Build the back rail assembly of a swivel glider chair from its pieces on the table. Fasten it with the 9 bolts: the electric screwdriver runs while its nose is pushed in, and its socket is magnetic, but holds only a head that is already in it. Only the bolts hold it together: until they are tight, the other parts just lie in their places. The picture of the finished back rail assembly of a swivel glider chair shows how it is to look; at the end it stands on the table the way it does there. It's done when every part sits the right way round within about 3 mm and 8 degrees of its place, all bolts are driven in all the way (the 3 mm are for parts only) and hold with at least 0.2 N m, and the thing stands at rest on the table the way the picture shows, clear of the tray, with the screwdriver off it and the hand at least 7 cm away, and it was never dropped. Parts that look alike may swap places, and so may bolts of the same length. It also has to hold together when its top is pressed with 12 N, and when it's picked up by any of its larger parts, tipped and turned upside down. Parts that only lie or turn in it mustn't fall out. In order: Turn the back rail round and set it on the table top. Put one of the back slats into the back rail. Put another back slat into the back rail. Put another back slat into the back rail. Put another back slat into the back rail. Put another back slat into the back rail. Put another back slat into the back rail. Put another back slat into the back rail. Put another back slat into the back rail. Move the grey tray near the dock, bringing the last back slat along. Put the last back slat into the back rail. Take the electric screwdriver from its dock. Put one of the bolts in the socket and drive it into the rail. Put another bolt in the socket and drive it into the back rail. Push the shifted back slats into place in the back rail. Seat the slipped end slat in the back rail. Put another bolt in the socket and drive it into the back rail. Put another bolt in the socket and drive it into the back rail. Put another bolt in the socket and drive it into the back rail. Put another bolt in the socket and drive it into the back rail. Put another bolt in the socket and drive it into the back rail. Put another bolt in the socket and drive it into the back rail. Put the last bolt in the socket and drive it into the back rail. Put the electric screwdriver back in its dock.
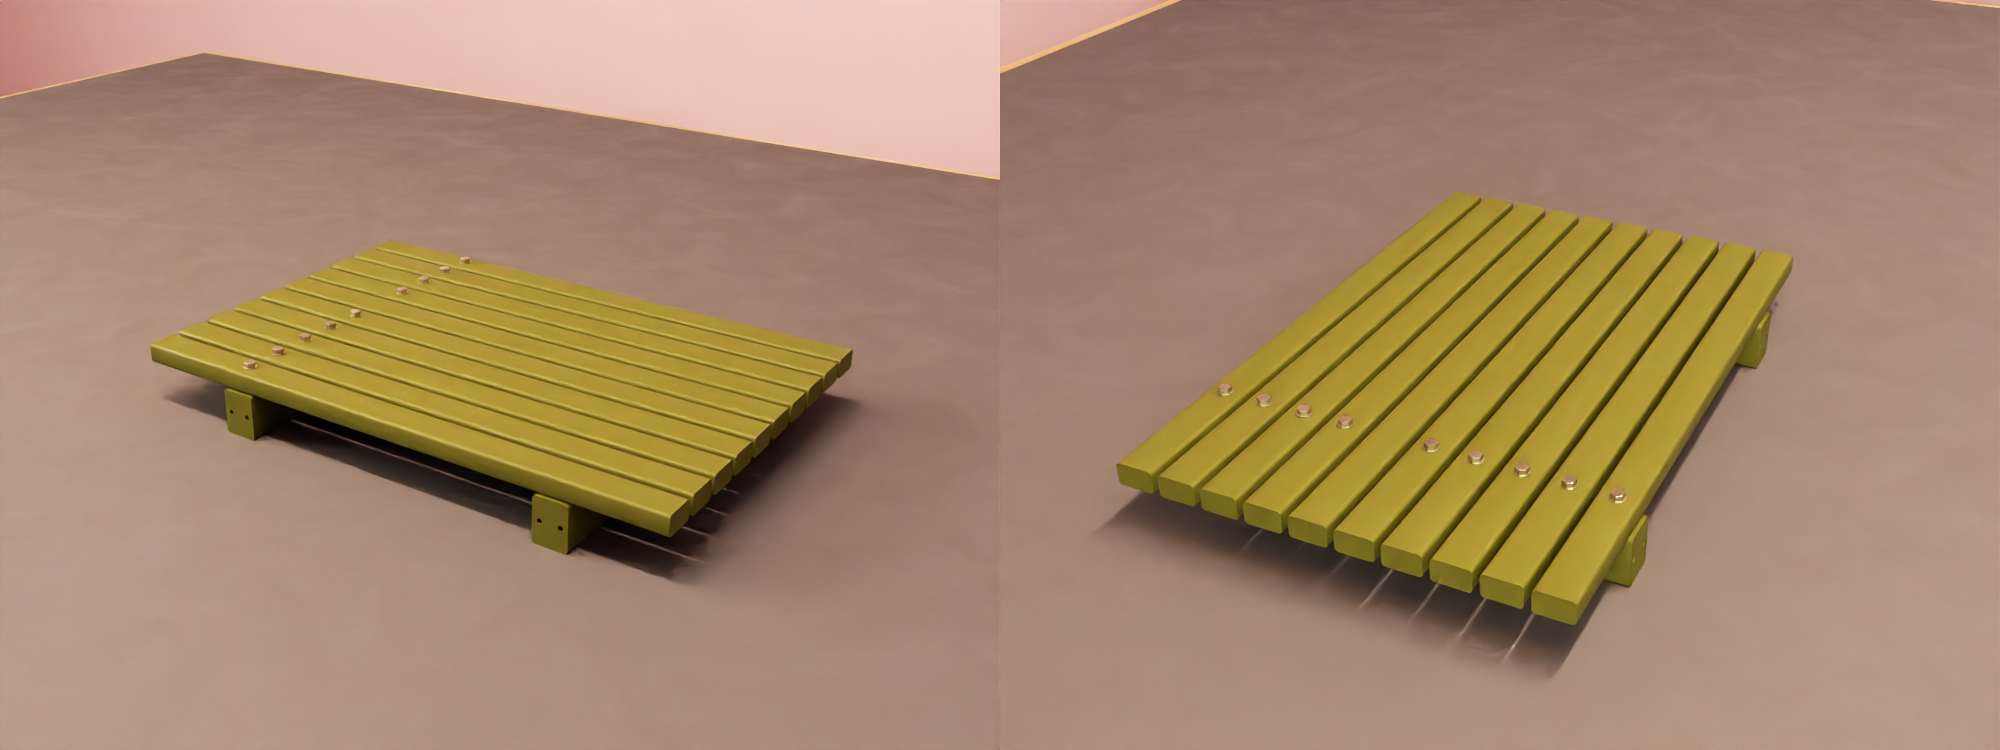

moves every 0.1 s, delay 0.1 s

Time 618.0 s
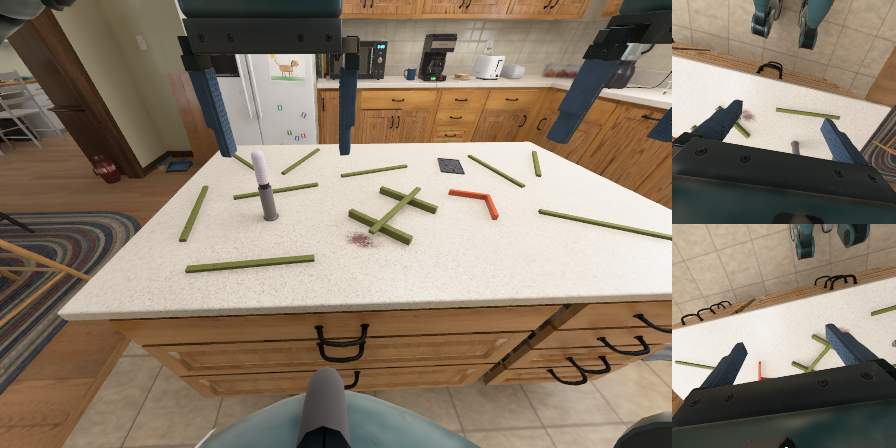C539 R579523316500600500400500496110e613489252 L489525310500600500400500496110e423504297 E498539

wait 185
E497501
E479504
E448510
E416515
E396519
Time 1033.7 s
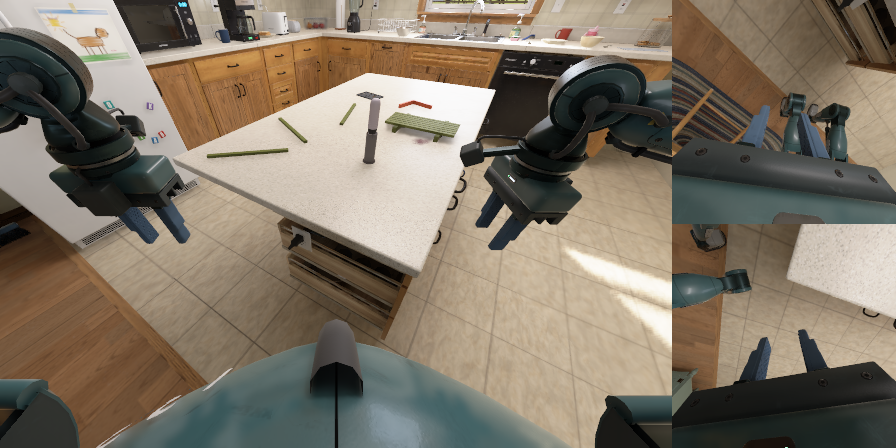C545 R567574316500600500501500600040e627530272 L436569310501600499600499500040e375524267 E500545

B504515485
B503512488
B502510490
B502508493
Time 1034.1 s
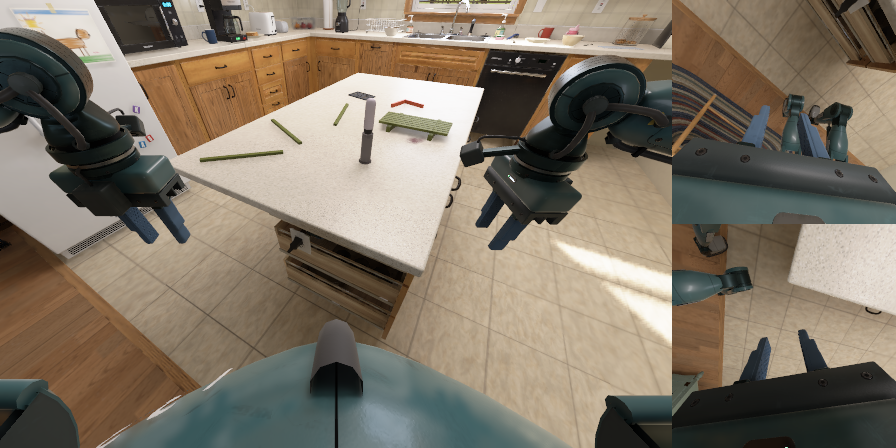C545 R567574316500600500501500600040e628530272 L436569310501600499600499500040e376524267 E500545

B501505495
B501503497
hold
B503503501
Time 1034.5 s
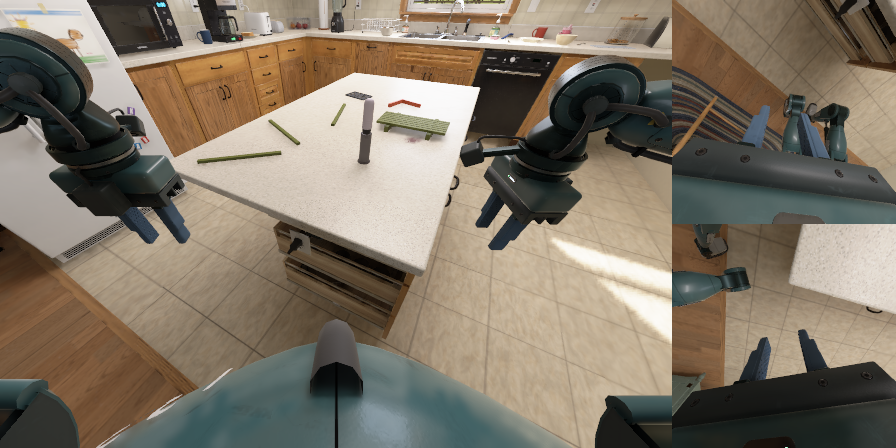C545 R567574316500600500501500600040e627530272 L436569310501600499600499500040e375524267 E500545

B507507503
B511511505
B514515506
B517519508
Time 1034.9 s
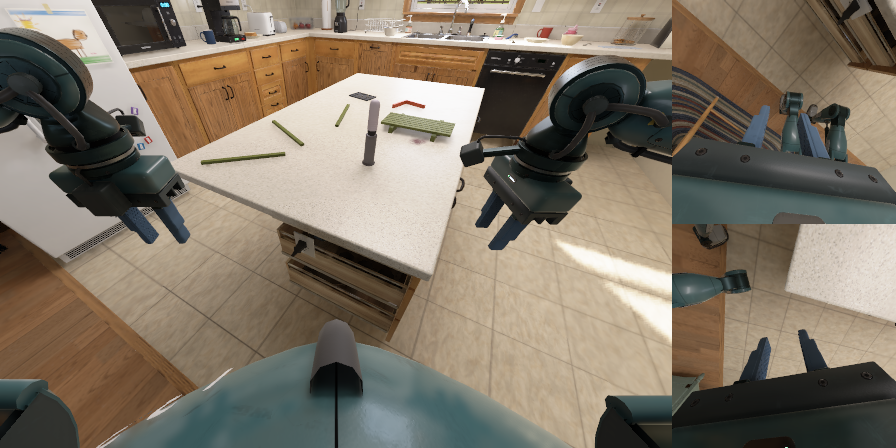C545 R567574316500600500501500600040e628530271 L436569310501600499600499500040e376524267 E500545

B520522509
B524525510
B526528511
B529531513
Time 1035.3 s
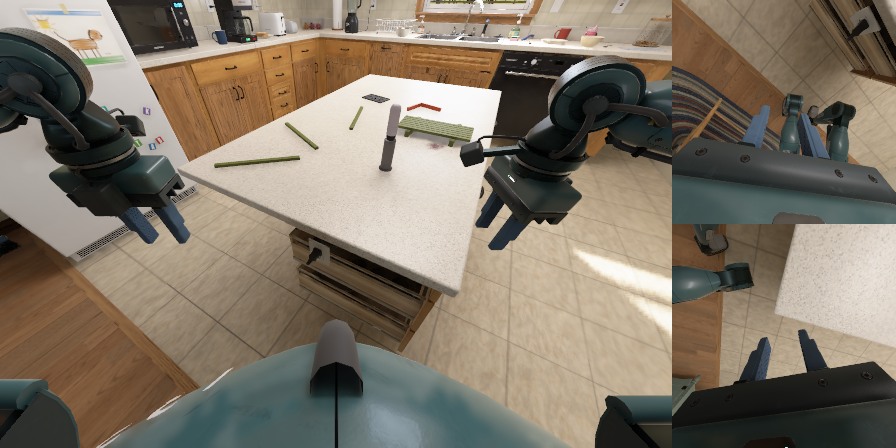C545 R567574316500600500501500600040e627530272 L436569310500600499600500500040e375524267 E500545

B531534514
B533536514
B534537515
B535538516
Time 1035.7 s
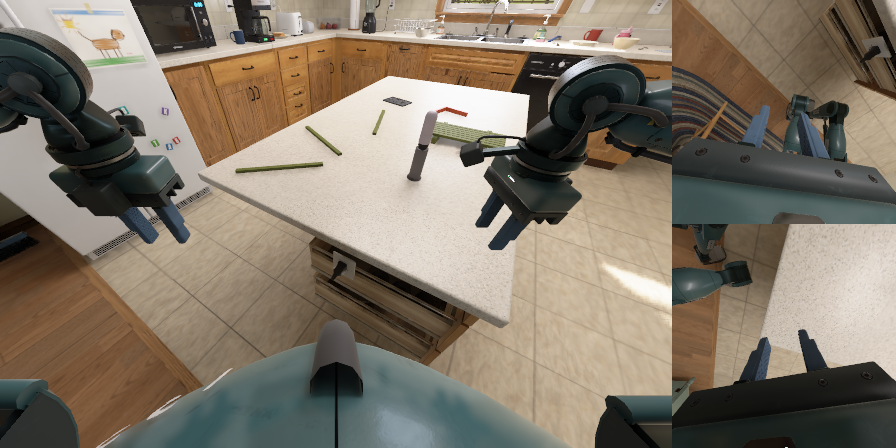C545 R567574316500600500501500600040e627530272 L436569310501600499600499500040e375524267 E500545

B536539516
B537539516
B536539516
B536540516
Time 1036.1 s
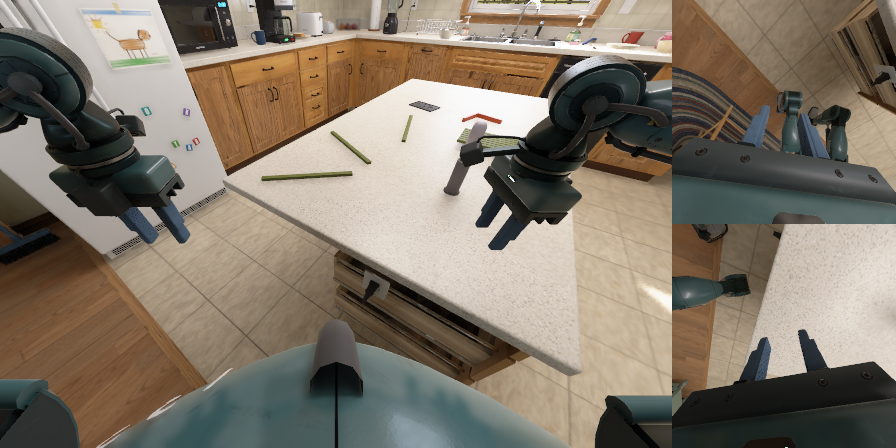C545 R567574316500600500501500600040e630530269 L436569310501600499600499500040e377524266 E500545

B536539516
B535538515
B533535514
B531534514
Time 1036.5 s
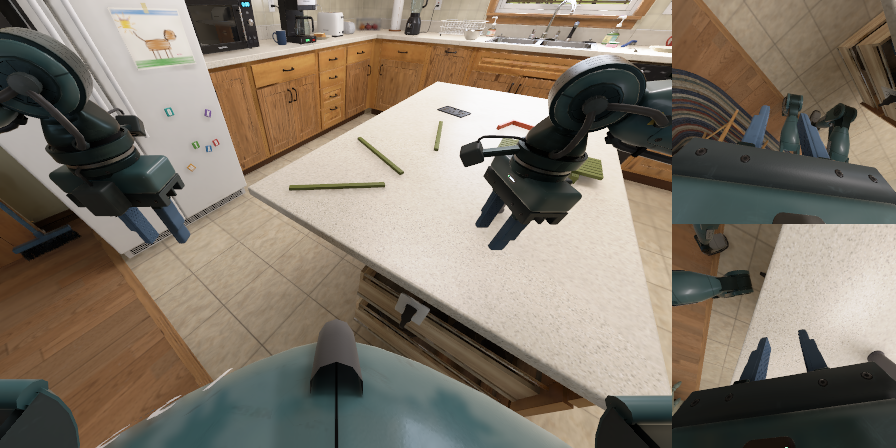C545 R567574316500600500501500600040e627530272 L436569310501600499600499500040e375524267 E500545

B529532513
B527529512
B525526511
B522523510
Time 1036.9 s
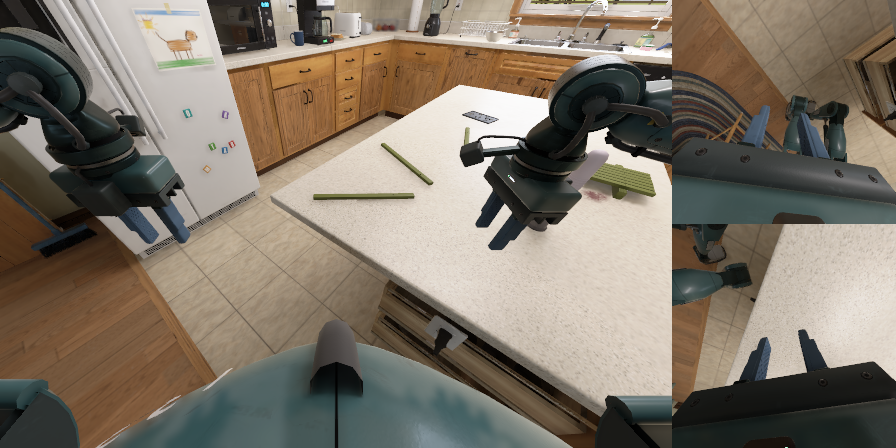C545 R567574316500600500501500600040e629530270 L436569310501600499600499500040e377524266 E500545

B518519508
B515516506
B511512505
B508508504
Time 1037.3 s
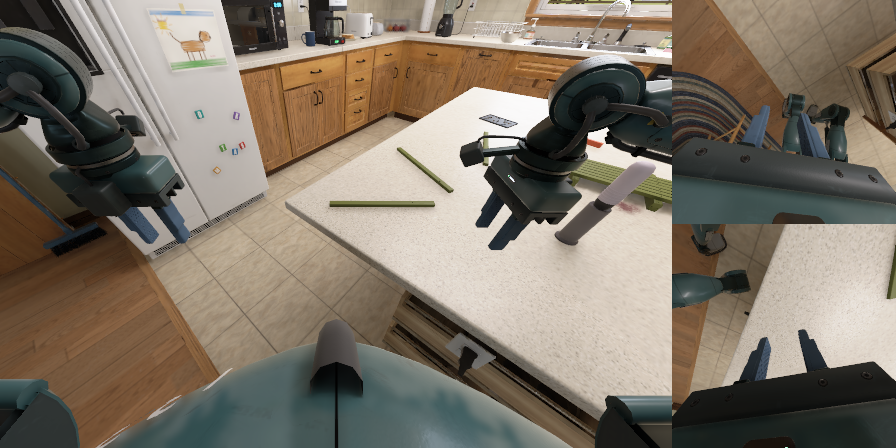C545 R567574316500600500501500600040e628530271 L436569310501600499600499500040e376524267 E500545

B504504502
hold
hold
hold
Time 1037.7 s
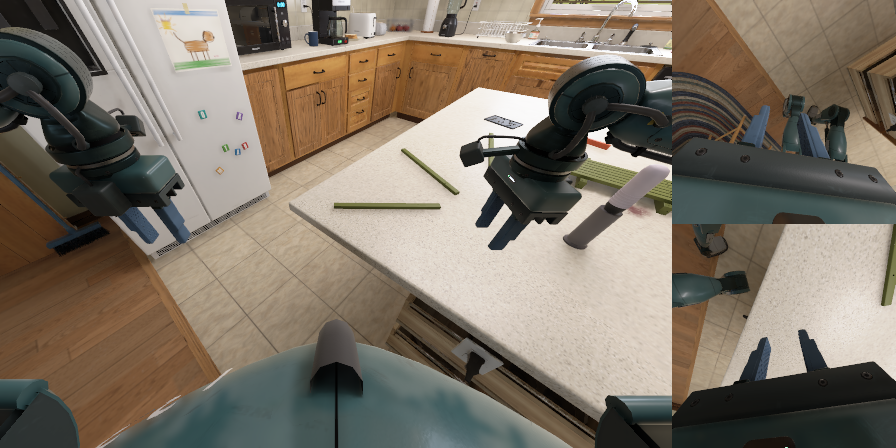C545 R567574316500600500501500600040e627530272 L436569310501600499600499500040e375524267 E500545

hold
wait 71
R500501502 L500499500
R501505512 L500497500
R502511524 L500495501
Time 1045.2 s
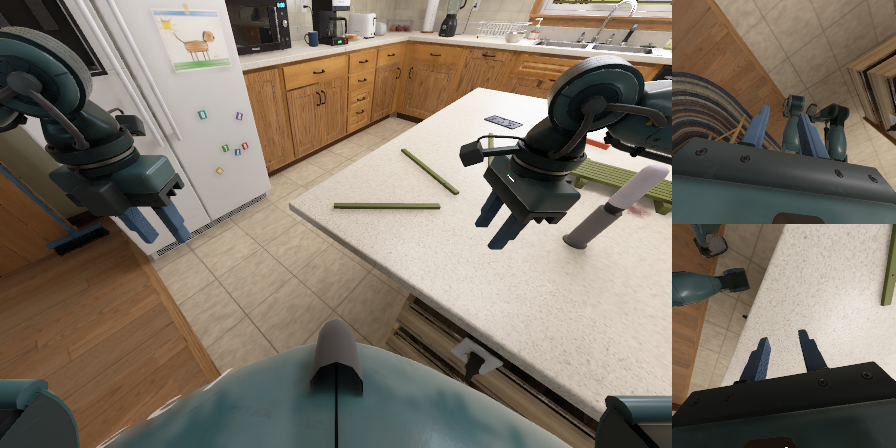C545 R567575318500600501501499600040e627530273 L436568310501600500600499500040e375524267 E500545

R503516535
R504519543
R506520548
R507521550
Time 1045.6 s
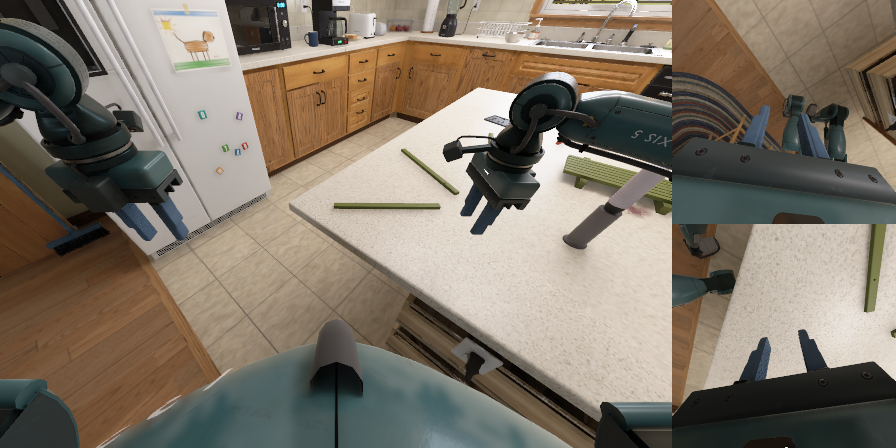C545 R569583336500600500501500600040e621533282 L436567311501600500600499500040e375524267 E500545

R507521550e480504525
R507520549
R506519549
R505520549
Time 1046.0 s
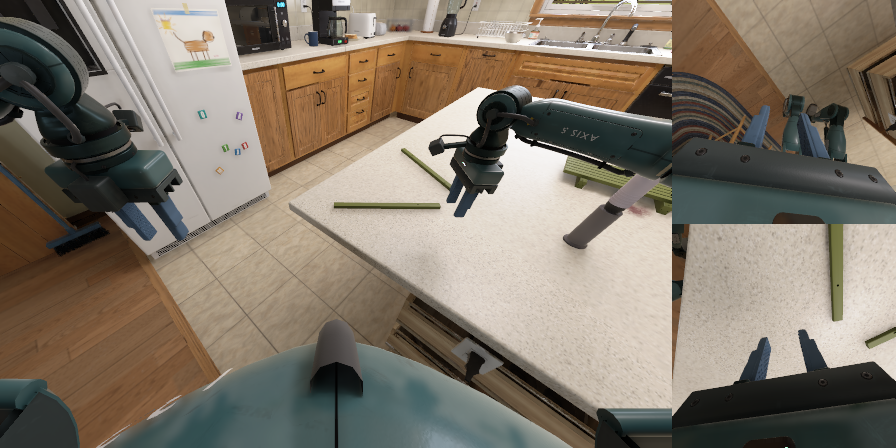C545 R572590354500600500501500600040e615534290 L436567311501600500600499500040e375524267 E500545

R505521548
R506520544
R505515534
R503510523
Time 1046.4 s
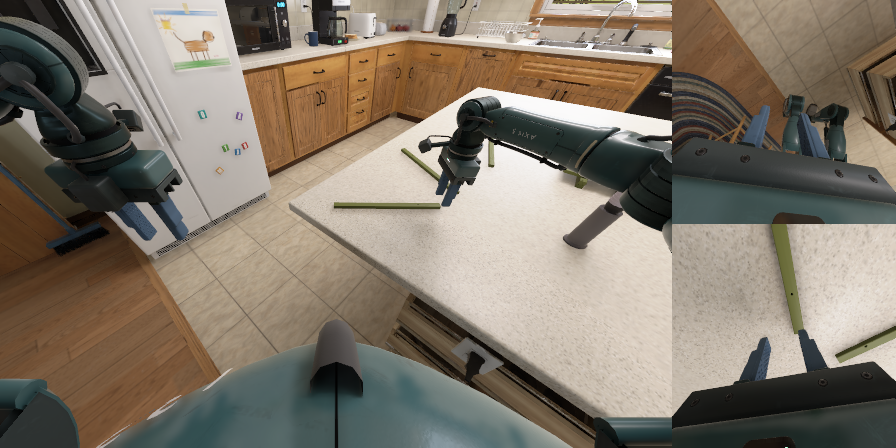C545 R574600374500600499501501600040e598540303 L436567311501600499600499500040e375523267 E500545

R502505512
hold
hold
hold
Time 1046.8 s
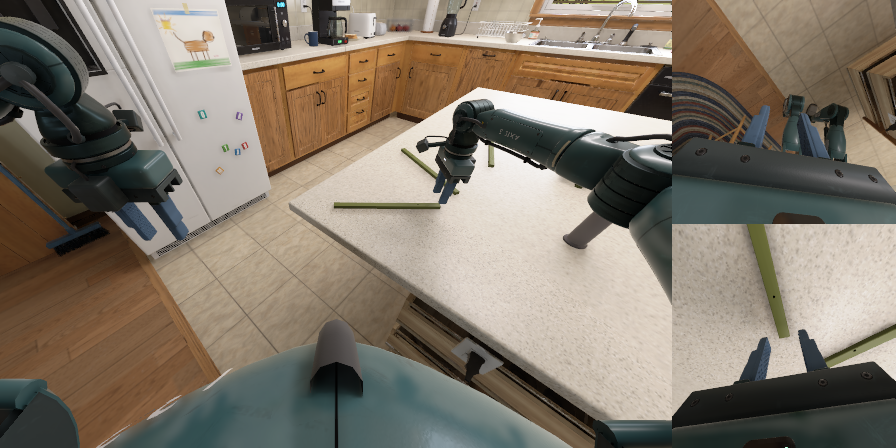C545 R575601377500600500501500600040e595541305 L436567311501600499600499500040e375523267 E500545

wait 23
R500500500500500500503
R500504500
R500510500500500500493
R501515500
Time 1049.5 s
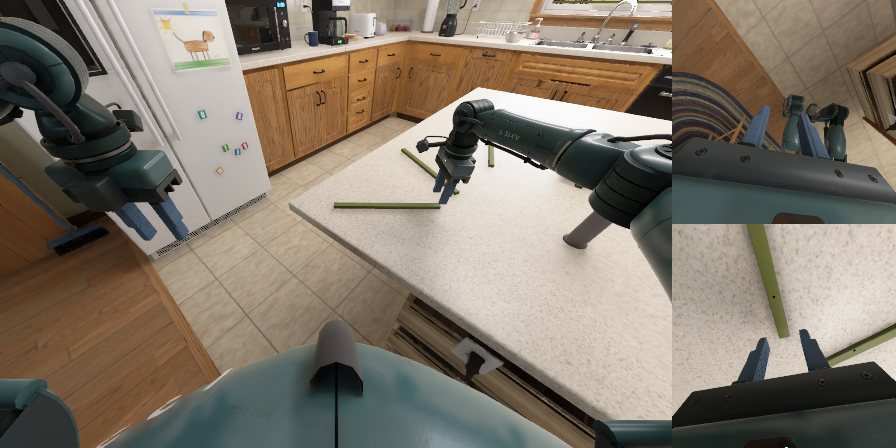C545 R575602377500600500501500600043e595542305 L436567311501600499600499500040e375524267 E500545

R501516499500500500492
R501514499
R500512499
R500508500
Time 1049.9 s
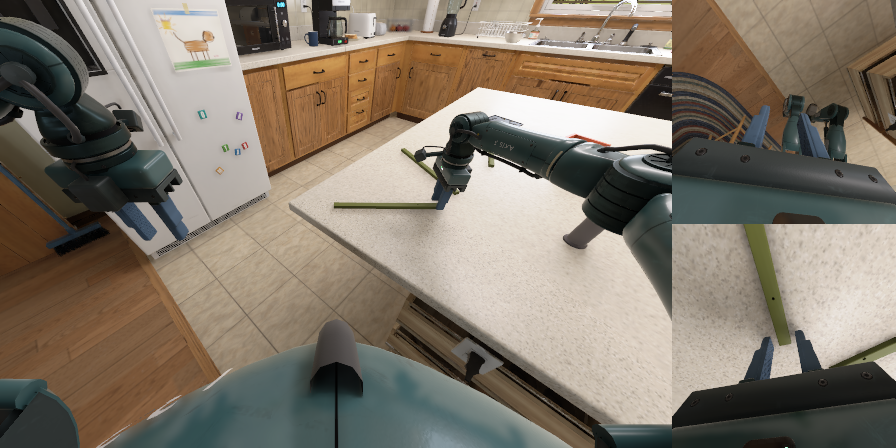C545 R575608377500600500501500600032e595544305 L436567311501600499600499500040e375524267 E500545

hold
hold
R500500500500500500468
hold
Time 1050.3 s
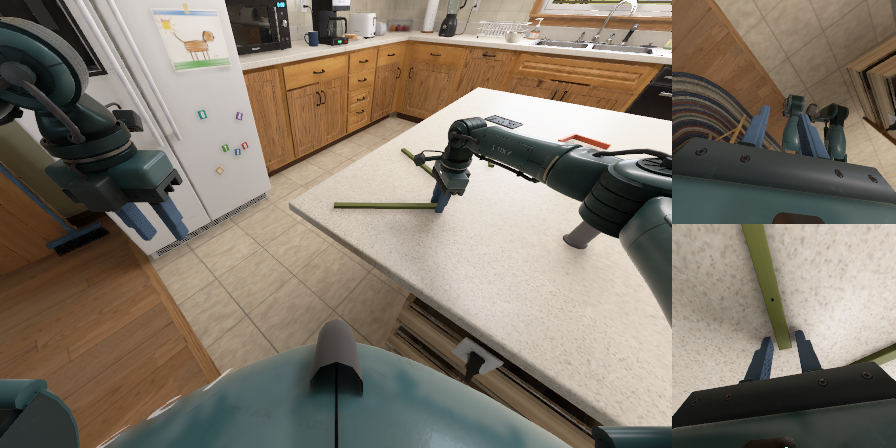C545 R575610377500600500501500600031e595545305 L436567311501600499600499500040e375524267 E500545

hold
hold
hold
hold
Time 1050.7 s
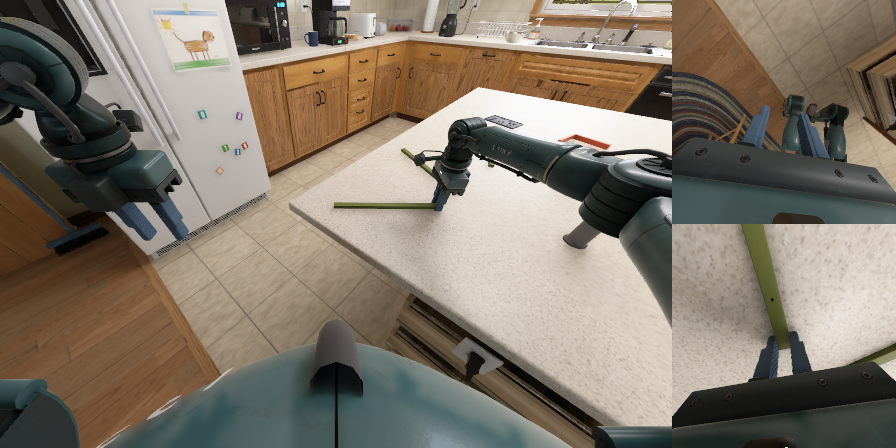C545 R575610377500600500501500600017e595545305 L436567311501600499600499500040e375524267 E500545

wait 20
R500499500
R500491500
R499480500
R497469498500503500500
R495463495500508500500
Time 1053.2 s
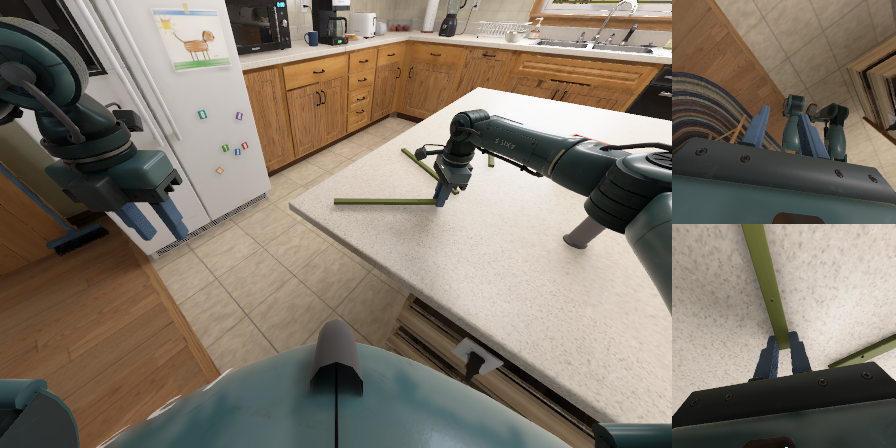C545 R575604377500600500502500600017e595543305 L436567311501600499600499500040e375524267 E500545

R491458491500516500500
R486456487499524500500
R484455485499528500500e503475496
R483455485499529499500
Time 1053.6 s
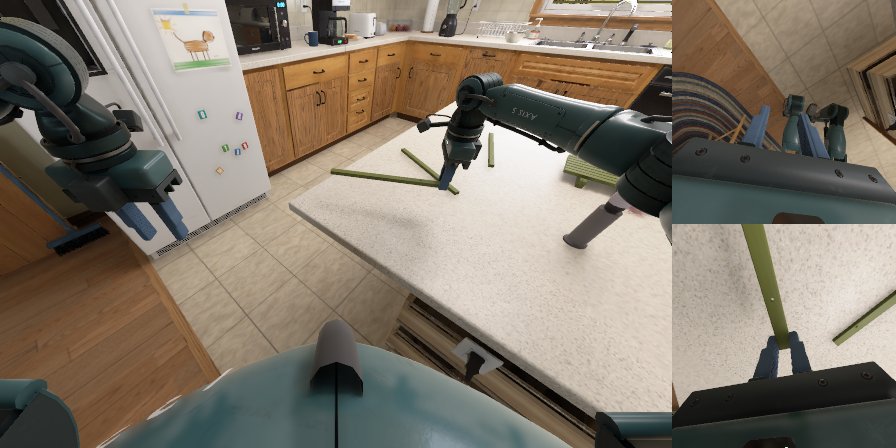C545 R570584372501600500534500594017e598532303 L436567311501600499600499500040e375523267 E500545

R483454484499530499500
R482453484499531500500
R483453485499530500500
R482454485498530499500
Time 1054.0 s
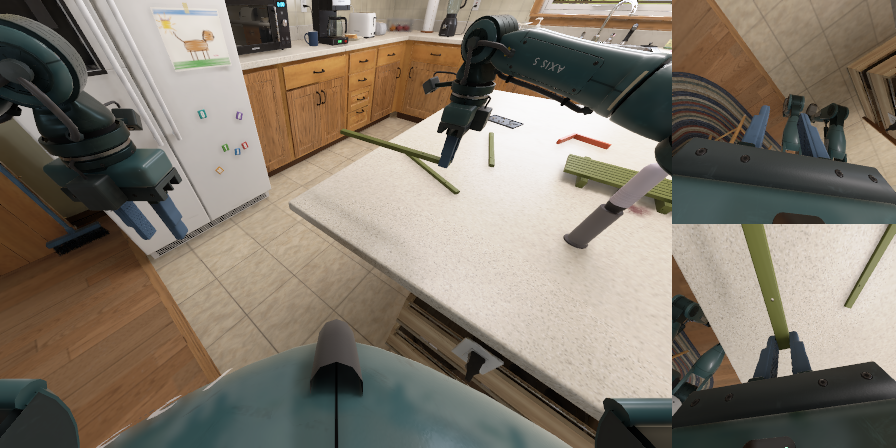C545 R562563365502600498572500570017e597522301 L436567311501600499600499500040e375523267 E500545

R482456485498530499500
R484458486499529499500e491472495
R488465488500524500500
R491474490500517500500e494479494 L500500499
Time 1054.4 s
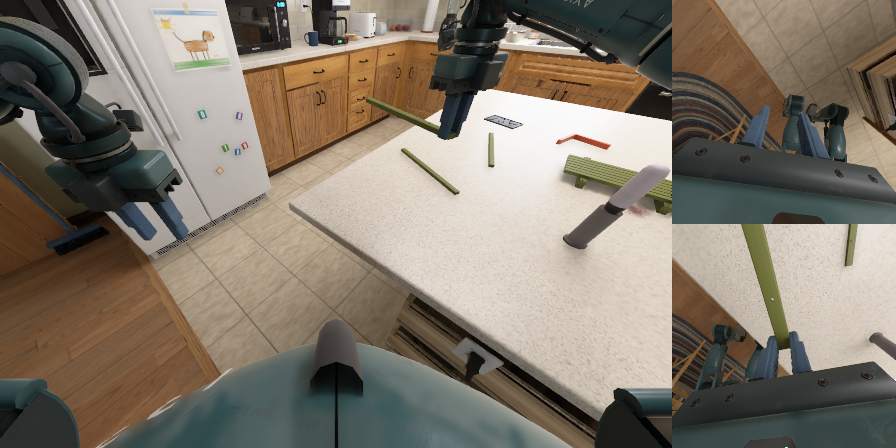C545 R556547359502600496594500535017e593512300 L436568311501600500600499500040e375524267 E500545

R495487494500510500500
R498494498
hold
hold
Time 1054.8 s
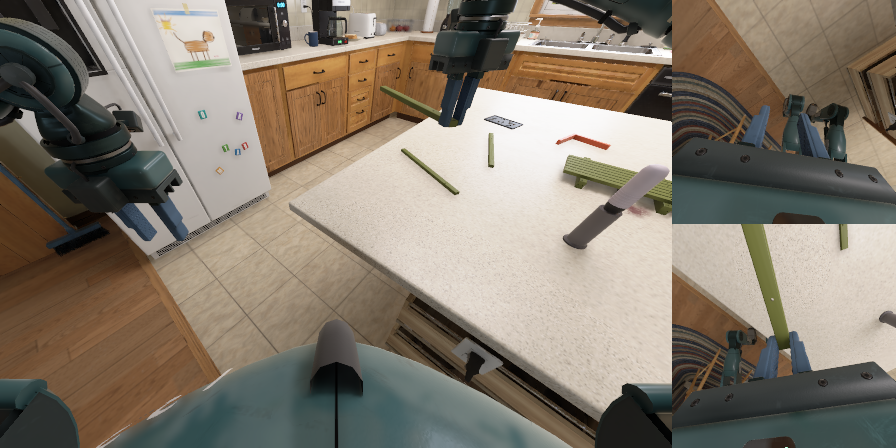C545 R554543358501600495596500526017e592508299 L436567310501600499600499500040e375524267 E500545

hold
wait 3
B499499500
B497496498
R500500500 B493492497
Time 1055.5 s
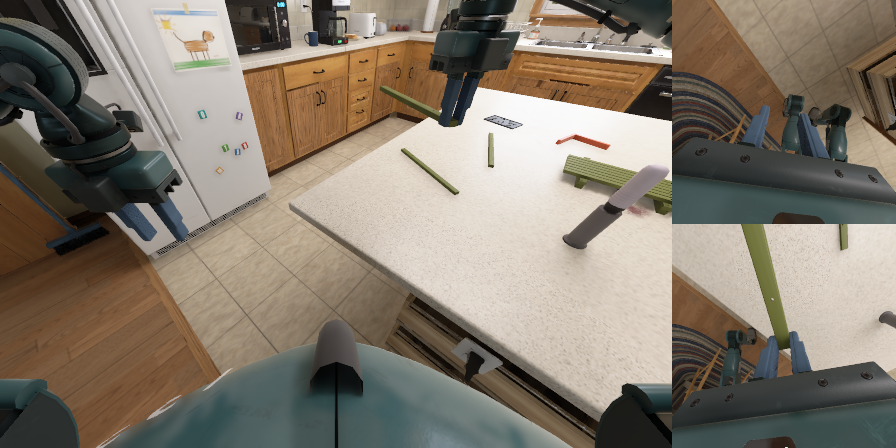C545 R554543358501600495596500527017e592508299 L436567310501600499600499500040e375524267 E500545

B490489495
B486485493
B483481492
B480478491
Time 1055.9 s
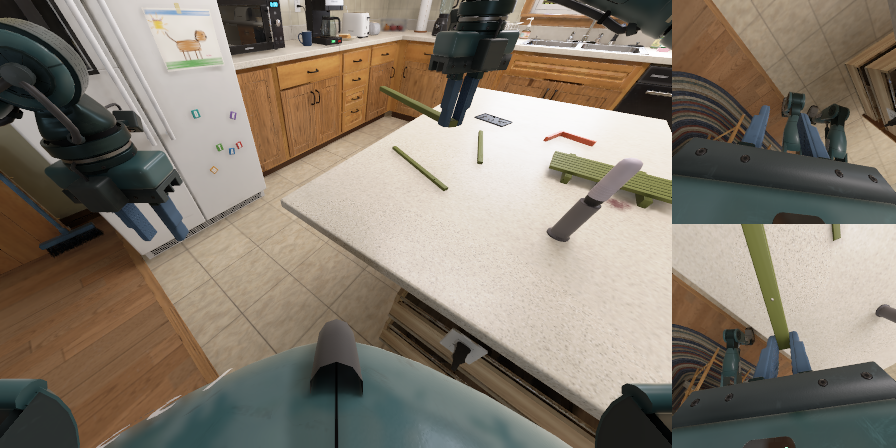C545 R554543358501600495596500527017e592509299 L436567310501600499600499500040e375524267 E500545

B478475489
B475472487
B473470487
B471468486
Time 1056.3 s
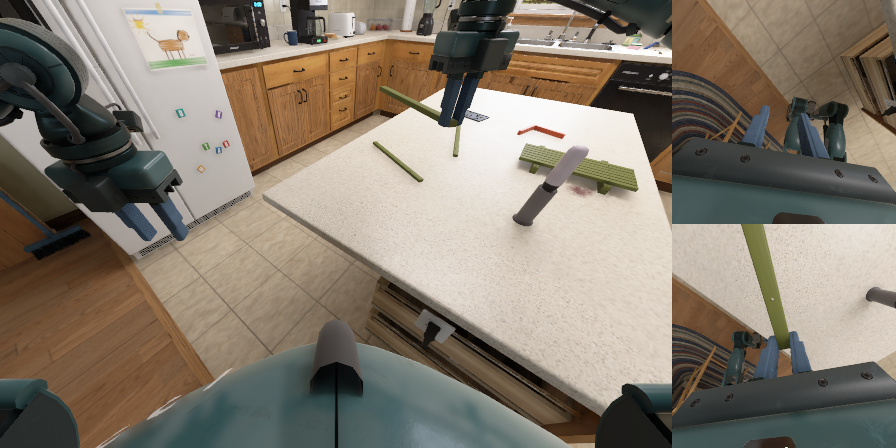C545 R554543358501600495596500527017e590509301 L436567310501600499600499500040e373524268 E500545

L500500500 B469466485
B467464484
B466463484
B465462483
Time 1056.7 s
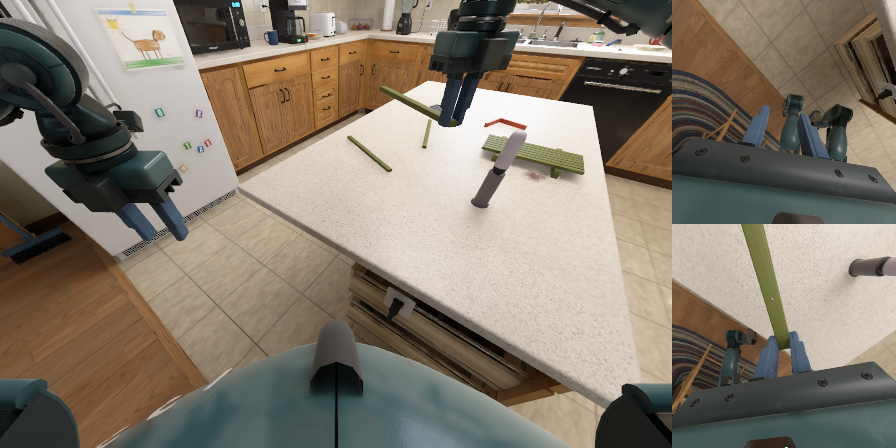C545 R554543358501600495596500527017e592509299 L436567310501600499600499500040e375524267 E500545

B465462483
B465461483
B465462483
B465462483
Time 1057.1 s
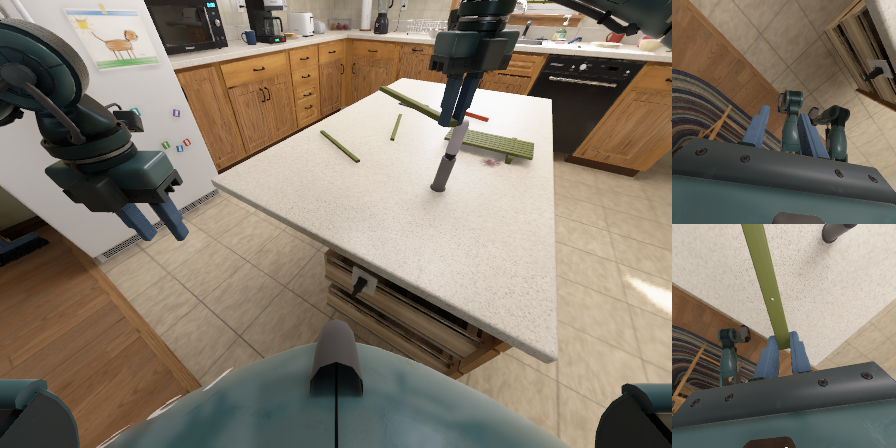C545 R554543358501600495596500527017e592509299 L436567310501600499600499500040e375524267 E500545

B466463484
B468465485
B470467485
B471468486
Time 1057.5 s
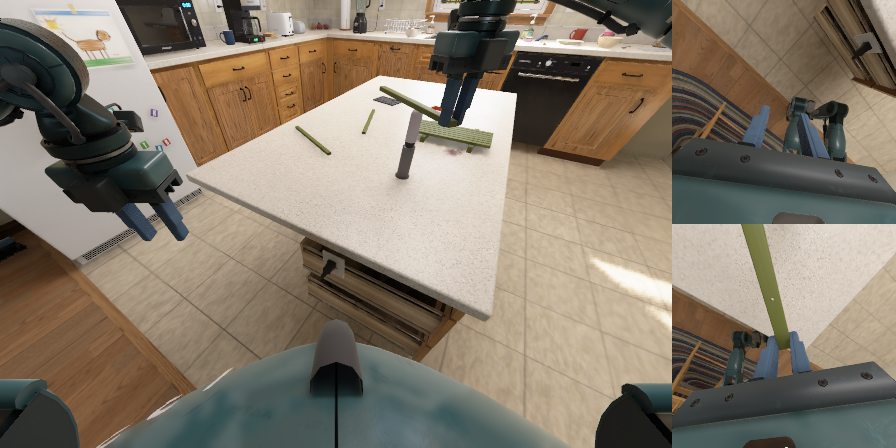C545 R554543358501600496596500527017e592509299 L436567310501600499600499500040e375524267 E500545

B473470487
B476473488
B479476489
B481479491
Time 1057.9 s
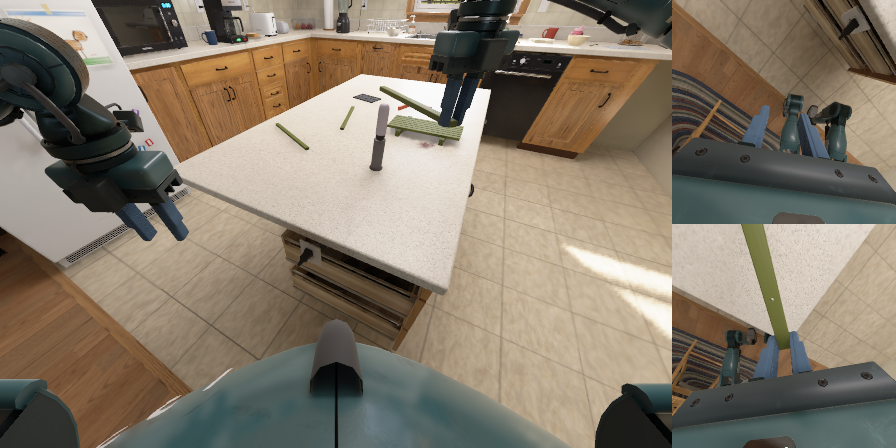C545 R554543358501600496596500527017e590509301 L436567310500600500600500500040e374524268 E500545

B484483493
B487486494
B491490495
B494493497
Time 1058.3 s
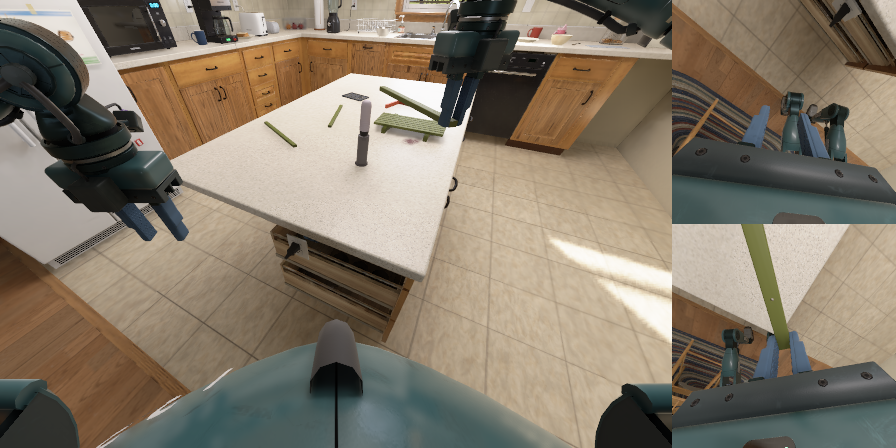C545 R554543358501600496596500527017e591509300 L436567310501600499600499500040e375524267 E500545

hold
B499499501
B500498503
B499494506
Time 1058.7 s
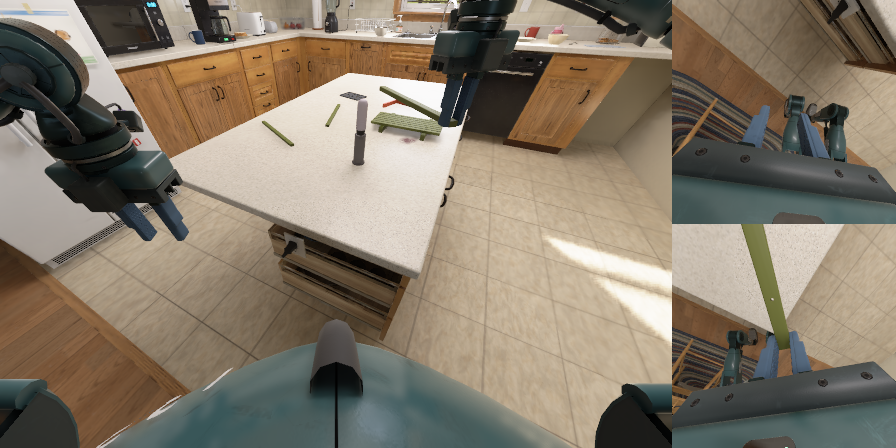C545 R554543358501600495596500527017e592509299 L436567310501600499600499500040e375524267 E500545

B498491508
B497489510
B497488513
B497485515
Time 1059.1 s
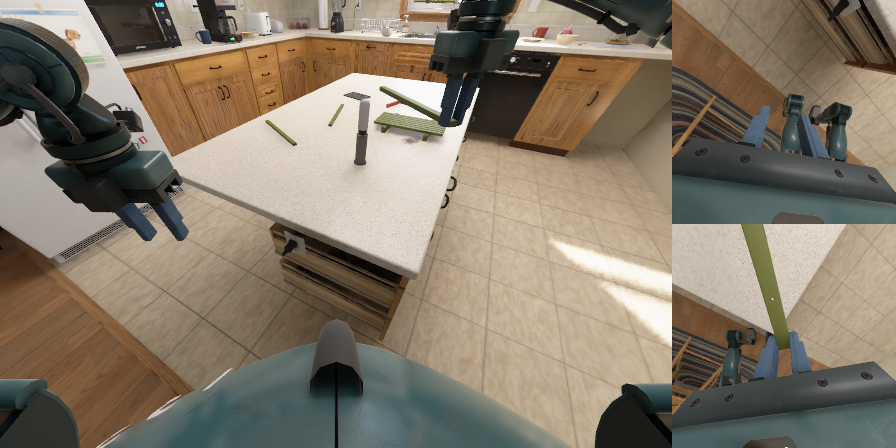C545 R554543358501600495596500527017e592509299 L436567310501600499600499500040e375524267 E500545

B496483517
B495481520
B495479522
B495476524
